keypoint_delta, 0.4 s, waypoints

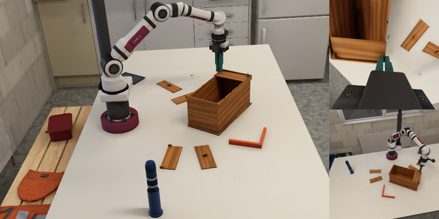R 196 815 1797, 0 100 0, -83 0 56, 5. Camera 975, -4 49 87, 100 8 0

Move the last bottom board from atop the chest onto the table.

R498472502495500502503500497
